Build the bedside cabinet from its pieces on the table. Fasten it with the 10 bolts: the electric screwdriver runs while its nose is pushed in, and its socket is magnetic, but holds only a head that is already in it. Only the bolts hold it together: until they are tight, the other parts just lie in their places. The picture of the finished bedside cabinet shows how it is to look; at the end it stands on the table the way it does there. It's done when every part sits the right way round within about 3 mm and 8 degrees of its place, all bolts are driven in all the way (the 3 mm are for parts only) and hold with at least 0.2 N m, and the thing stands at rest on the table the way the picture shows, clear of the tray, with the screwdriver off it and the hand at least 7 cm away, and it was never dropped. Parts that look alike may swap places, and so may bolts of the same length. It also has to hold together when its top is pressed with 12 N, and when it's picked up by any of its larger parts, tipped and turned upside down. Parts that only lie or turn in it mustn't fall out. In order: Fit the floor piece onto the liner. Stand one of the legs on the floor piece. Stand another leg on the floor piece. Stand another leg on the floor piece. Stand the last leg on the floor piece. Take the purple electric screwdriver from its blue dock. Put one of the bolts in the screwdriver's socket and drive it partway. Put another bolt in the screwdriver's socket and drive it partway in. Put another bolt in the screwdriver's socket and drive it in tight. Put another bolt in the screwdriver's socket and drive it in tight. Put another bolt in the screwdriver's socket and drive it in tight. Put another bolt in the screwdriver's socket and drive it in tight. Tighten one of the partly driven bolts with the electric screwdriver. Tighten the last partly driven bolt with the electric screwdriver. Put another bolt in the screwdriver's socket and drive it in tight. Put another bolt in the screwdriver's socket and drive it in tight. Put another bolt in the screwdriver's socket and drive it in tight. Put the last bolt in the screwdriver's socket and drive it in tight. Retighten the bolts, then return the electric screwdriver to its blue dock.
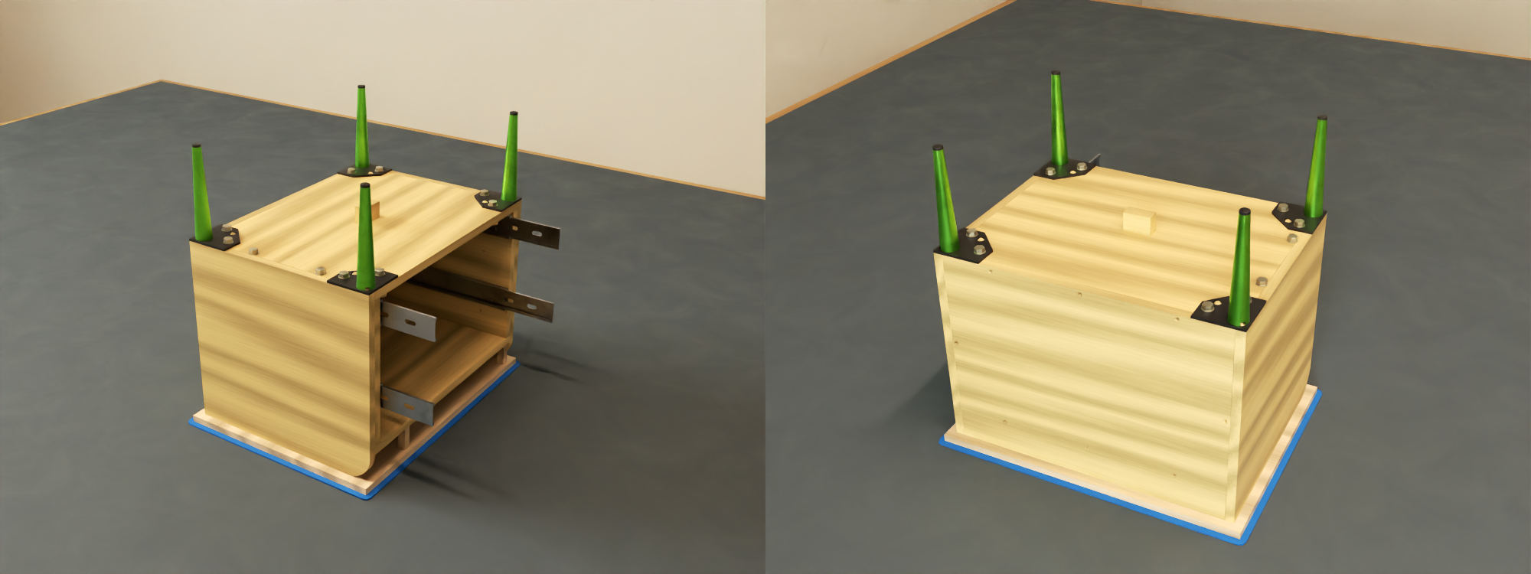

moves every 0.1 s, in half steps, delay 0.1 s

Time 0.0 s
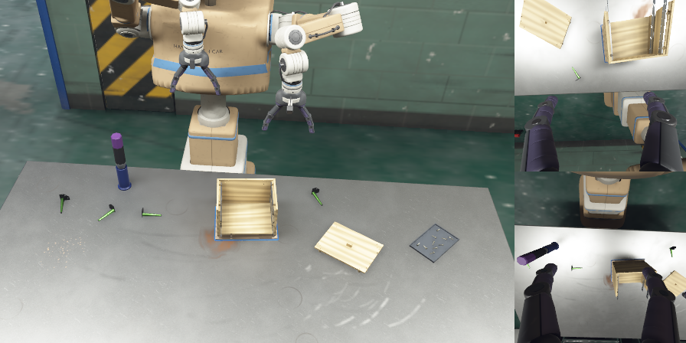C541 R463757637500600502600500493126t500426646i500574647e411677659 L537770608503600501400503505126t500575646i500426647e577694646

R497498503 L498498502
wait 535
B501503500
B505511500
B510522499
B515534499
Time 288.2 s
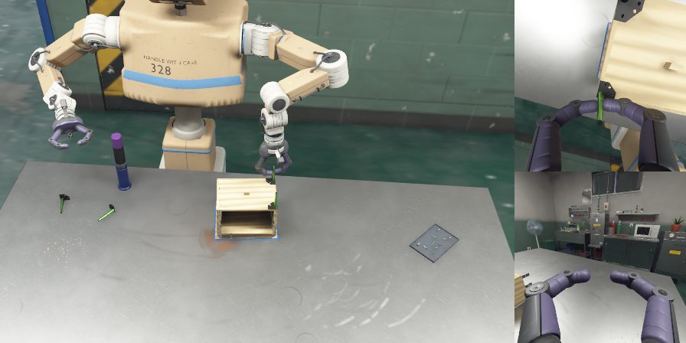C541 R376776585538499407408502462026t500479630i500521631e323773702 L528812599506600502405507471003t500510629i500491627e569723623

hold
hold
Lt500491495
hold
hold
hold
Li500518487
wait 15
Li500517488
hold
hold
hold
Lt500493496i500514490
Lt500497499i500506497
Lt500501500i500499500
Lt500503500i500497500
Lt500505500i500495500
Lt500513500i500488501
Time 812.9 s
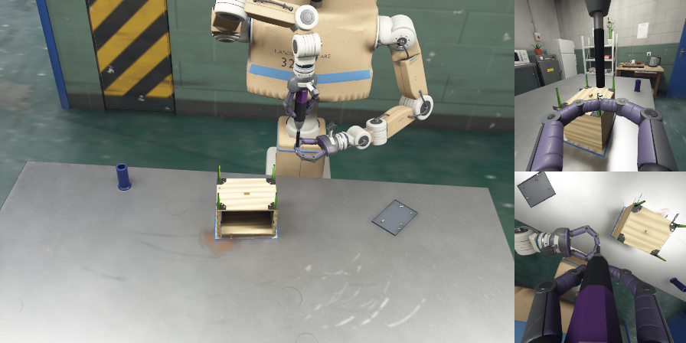C541 R545756612500600502407500463026t500475646i500517646e494671623 L545792610408501460460499592000t500507630i500494631e655786671

L500486502
hold
hold
L498496502500498500500
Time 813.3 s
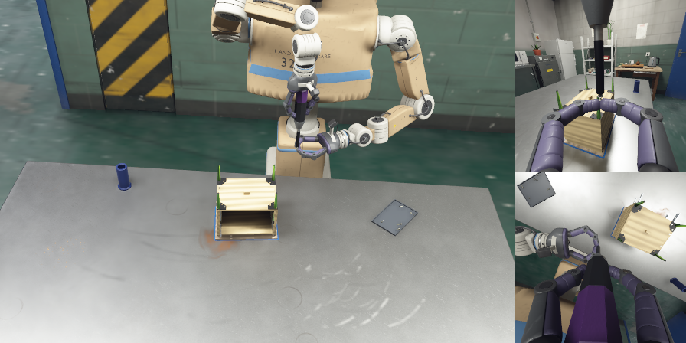C541 R545756612500600502407500463026t500475646i500517646e494671623 L545790611408501461461499592000t500507630i500494631e656786670

hold
L498496502500496500500
L498496504
L498496504
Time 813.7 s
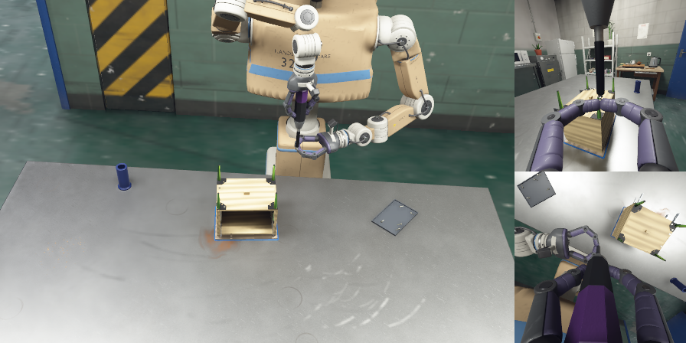C541 R545756612500600502407500463026t500475646i500517646e494671623 L545790611409501459459499591000t500507630i500494631e655786671

L498496504500498500500
L498496502
L498496502500498500500
hold
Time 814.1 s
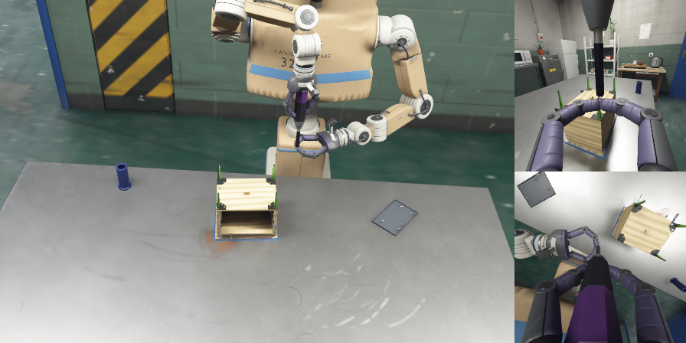C541 R545756612500600502407500463026t500475646i500517646e494671623 L545789611409501458458498591000t500507630i500494631e655786672

L498498502500496500500
L498496502
hold
L498496502498498500500
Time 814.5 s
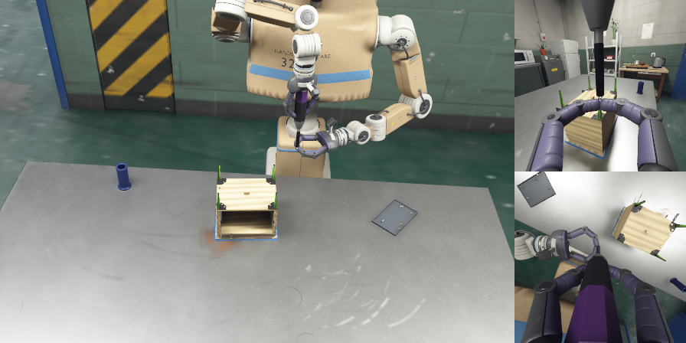C541 R545756612500600502407500463026t500475646i500517646e494671623 L545789611410501456456498590000t500507630i500494631e655786673

L500496502
L498496504500498500500
L498494502
L498494502500498500500
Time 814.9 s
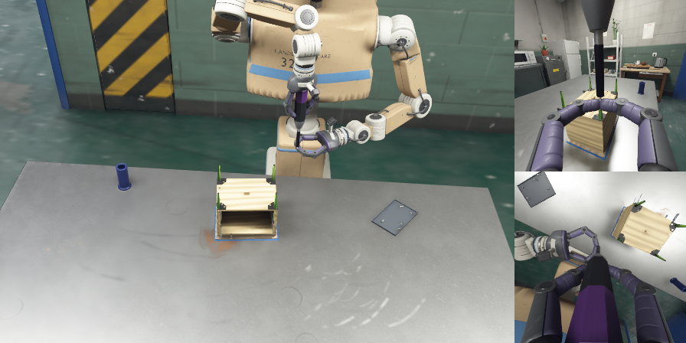C541 R545756612500600502407500463026t500475646i500517646e494671623 L545789611411501455455499589000t500507630i500494631e654786674

L498496502500496500500
hold
L498496502
L500496502500498500500t500498498
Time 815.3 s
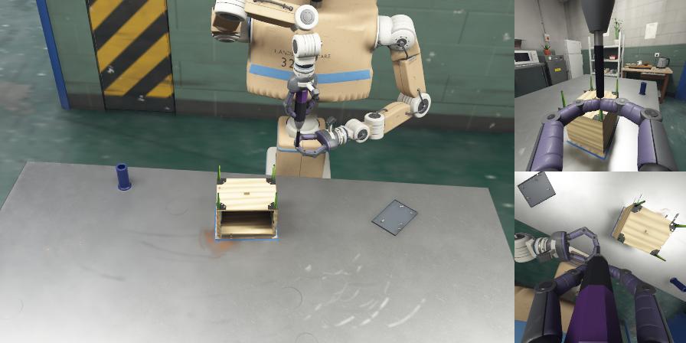C541 R545756612500600502407500463026t500475646i500517646e494671623 L545789611412501453453499588000t500507630i500494631e654786675

hold
L498498502500498500500
L498500502i500504497
L498504502500502498500
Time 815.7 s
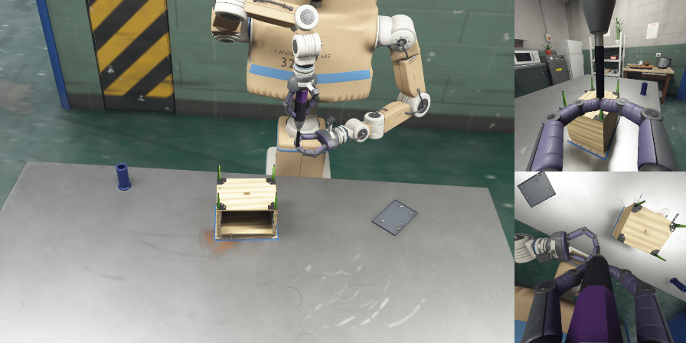C541 R545756612500600502407500463026t500475646i500517646e494671623 L545788611412501452452499588000t500507630i500494631e654787676

L498510502500506498500
L498520502500508500500
L500522502
L500514502
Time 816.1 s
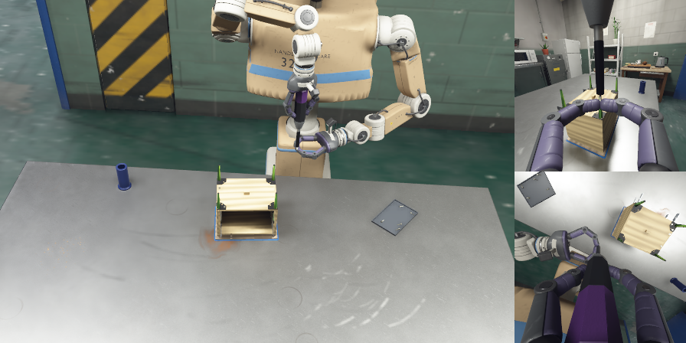C541 R545756612500600502407500463026t500475646i500517646e494672623 L545791611411501455455499589000t500507629i500495630e654786674

L498506504
hold
hold
Le467510533
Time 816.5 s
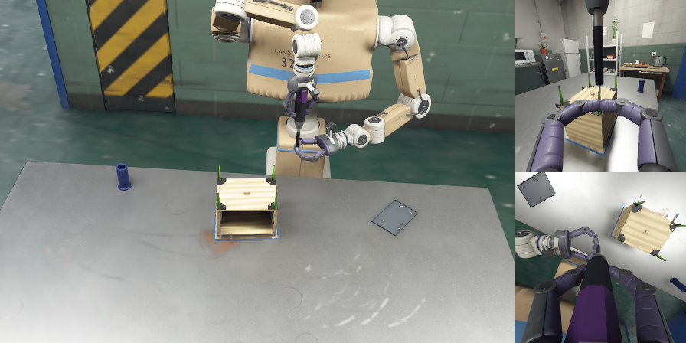C541 R545756612500600502407500463026t500475646i500517646e494671623 L545793611410501456456499590000t500507629i500495630e654786674

hold
hold
hold
hold
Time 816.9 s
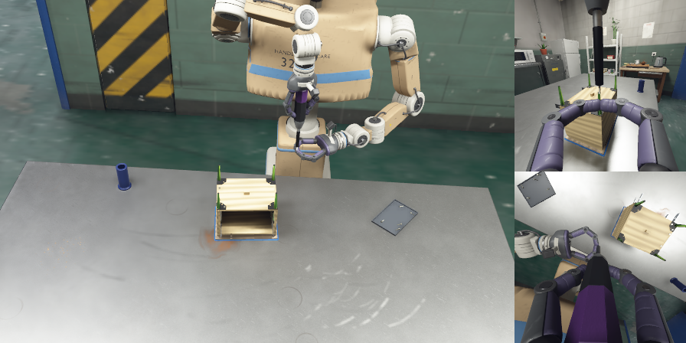C541 R545756612500600502407500463026t500475646i500517646e494671623 L545793611410501456456499590000t500507629i500495630e650788678

hold
hold
hold
hold
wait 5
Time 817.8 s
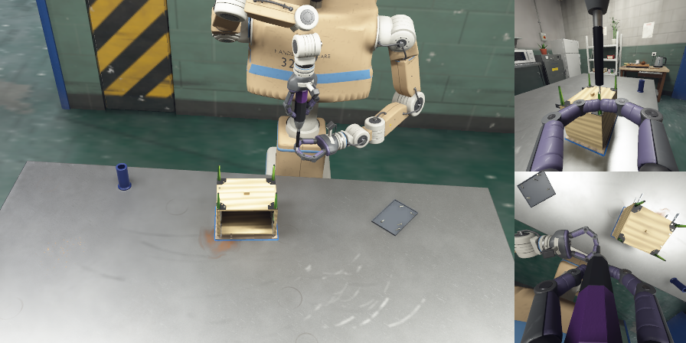C541 R545756612500600502407500463026t500475646i500517646e494671623 L545793611410501456456499590000t500507629i500495630e650788678

hold
hold
hold
hold
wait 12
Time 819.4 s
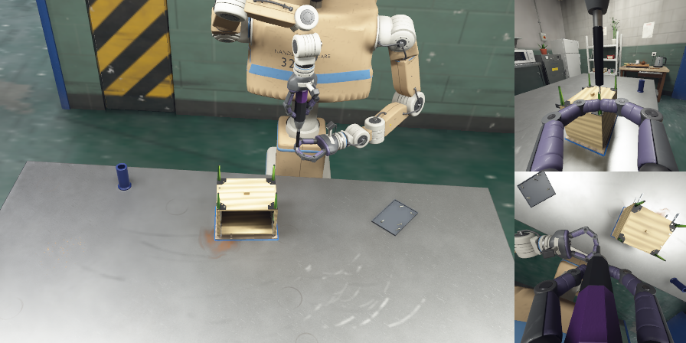C541 R545756612500600502407500463026t500475646i500517646e494671623 L545793611410501456456499590000t500507629i500495630e650788678

hold
hold
hold
hold
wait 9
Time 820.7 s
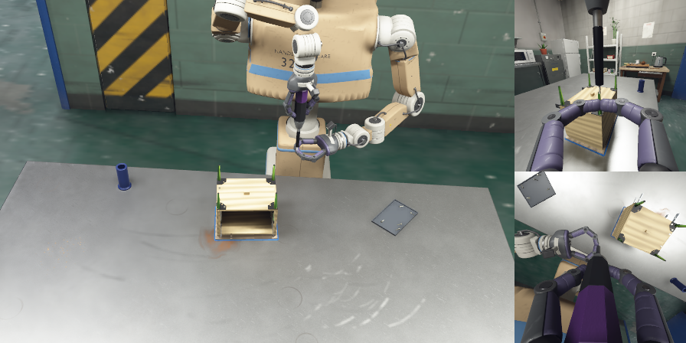C541 R545756612500600502407500463026t500475646i500517646e494671623 L545793611410501456456499590000t500507629i500495630e650788678

hold
hold
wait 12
R494492502 L506498504t500498500i500503499
R482486499 L525502513t500498499i500503498
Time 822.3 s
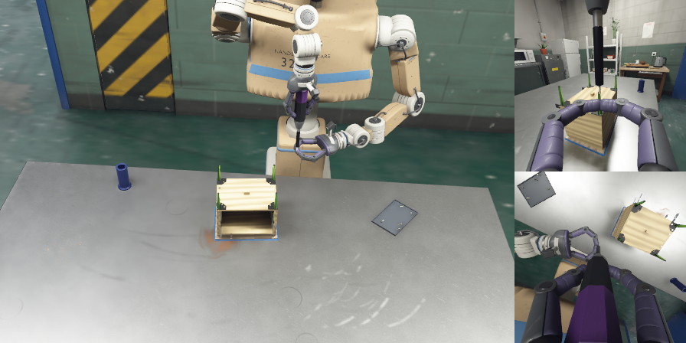C541 R545756612500600502407500463026t500475646i500517646e494671623 L545793611410501456456499590000t500507629i500495630e650788678

R462484494500502500500e470488509 L547506522
R433490487500504500500 L569512525t500501500i500500499
R411496480500506500500 L583518521t500505500i500495500
R397502478500508500500 L589526510t500507501i500493501
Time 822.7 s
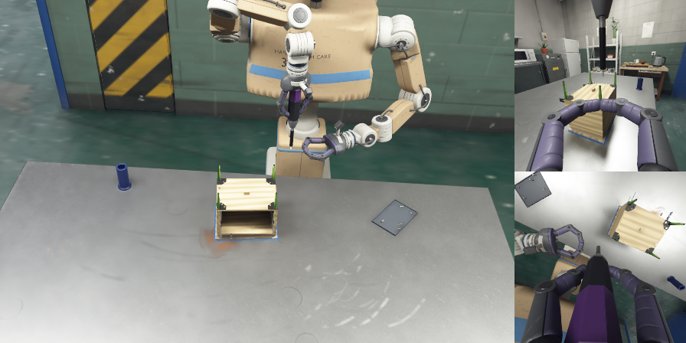C541 R538754610500600502407500464026t500475646i500517646e487670625 L555795614410501456456498590000t500506629i500495630e658785682

R389504477500508502500 L594532502500502500500t500507501i500492501
R391504479500506502500 L596536496
R393502477500506500500e427502523 L598538492502504498500
R391502477500506500500 L602540488508510492500
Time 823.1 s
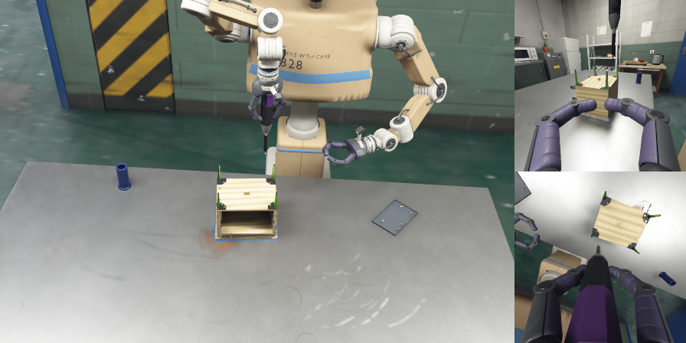C541 R517756605500600502405500469026t500475646i500517646e470671626 L573801615410501457457498590011t500514630i500487630e670777684

R393504475500508500500 L599538486515520485500i500499500
R399512476500508502500 L597536486523526479500
R411524480500506502500 L597534486529526477500
R431538485500506502500e468522503 L600534488529520475500
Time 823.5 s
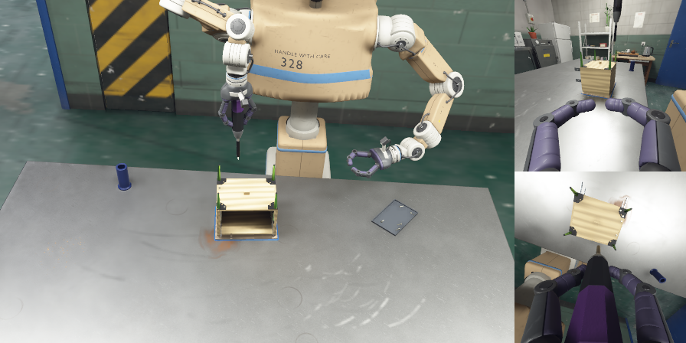C541 R495758600500600503403501474026t500475646i500517646e455674631 L594810612406514468467493594013t500515630i500486630e681768675

R452548490498506502500 L598534490527514475500
R472554495498506502500 L598534492527506469500
R486556501 L598534492524500461500
R494552502500502500500 L596534494524494451500
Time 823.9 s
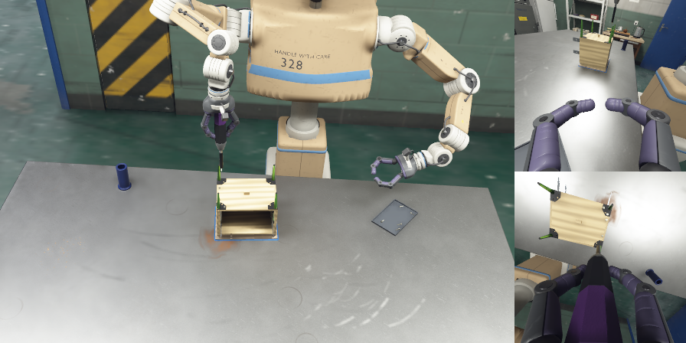C541 R484768597500600503402500478026t500475646i500517646e449680630 L614818610408536482474479594013t500515630i500486630e688759665

R498540504500502500500 L590532494523492439500
R500518504 L576526493521490427500
L562524491517488419500
R498496502 L548528496514486415500
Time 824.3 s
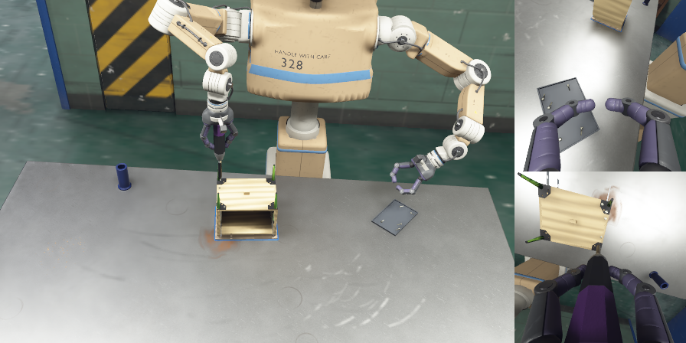C541 R484777597499600503402500480026t500475646i500517646e448685628 L632827608431571487460477589013t500515630i500486630e693749662

R498496502 L534534499513486419500
L520538497509490432500
L506534496506494450500
L498520498503496472500
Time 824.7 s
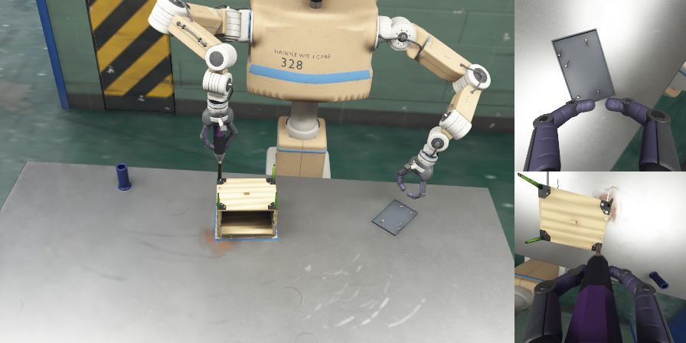C541 R484778597499600503402500479026t500475646i500517646e448685627 L641836606478597490444496583013t500515630i500485630e689753655

Rt500527488
hold
Ri500463479
hold
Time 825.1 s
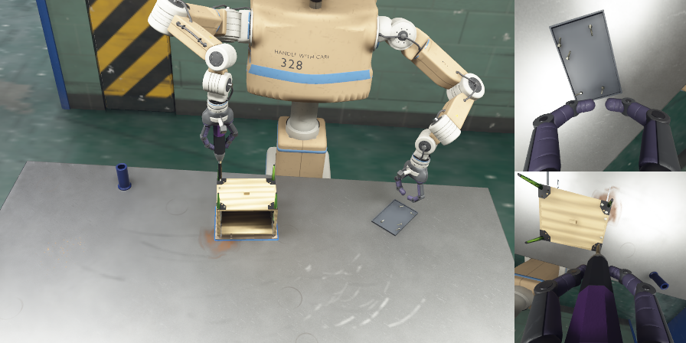C541 R484778597499600503402500479026t500475645i500517646e448685628 L642839606491599491442502582013t500515630i500485630e686757651

hold
Ri500463478
hold
Rt500527489
hold
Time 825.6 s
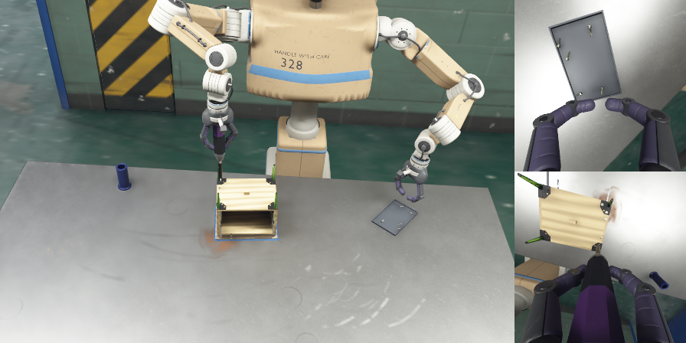C541 R484778597499600503402500479026t500475645i500517646e448685628 L641839606491599491443502582013t500515630i500485630e685757650

hold
hold
hold
hold
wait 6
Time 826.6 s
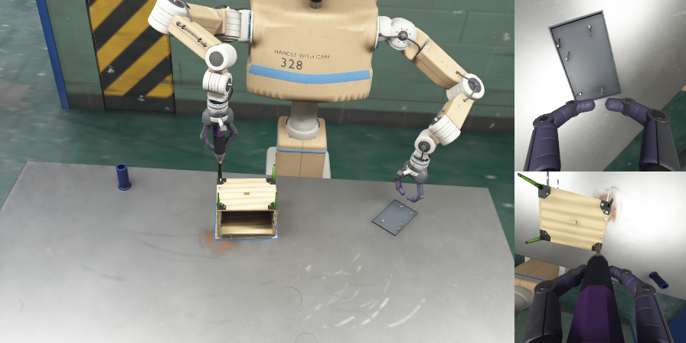C541 R484778597499600503402500479026t500475645i500517646e448685628 L641839606491599491443502582013t500515630i500485630e685757650

hold
hold
hold
hold
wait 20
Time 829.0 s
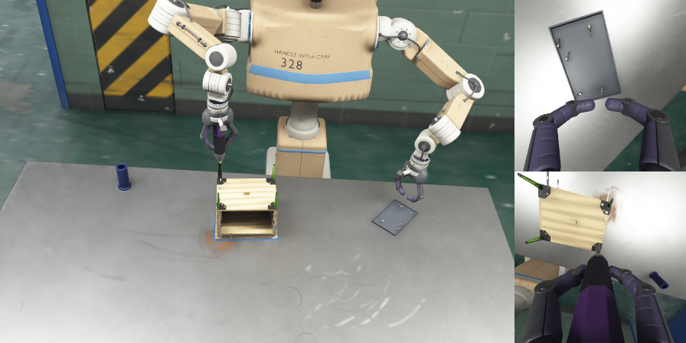C541 R484778597499600503402500479026t500475645i500517646e448685628 L641839606491599491443502582013t500515630i500485630e685757650

hold
R498498502
R496504502
R496506502
R496506502
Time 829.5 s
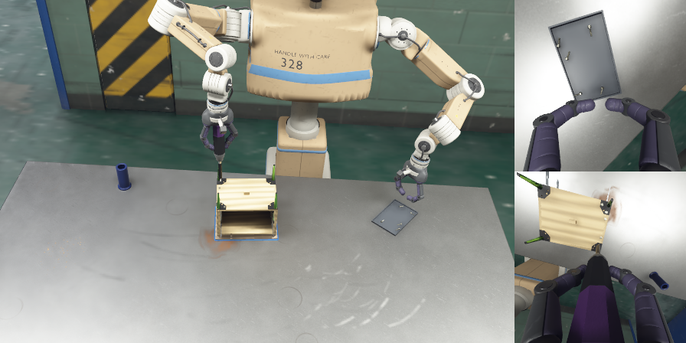C541 R483778597499600503402500479026t500475645i500517646e448685627 L641839606491599491443502582013t500515630i500485630e685757650

R496504502
R498502502
R500500502
R500500502
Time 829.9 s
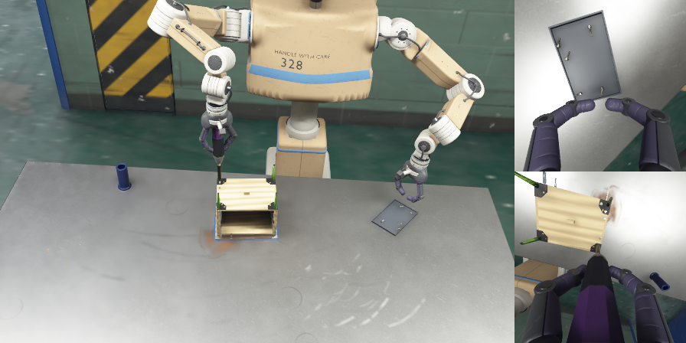C541 R483780597499600503402500479026t500475645i500517646e448686627 L641839606491599491443502582013t500515630i500485630e685757650

hold
R500494504
hold
R500496504
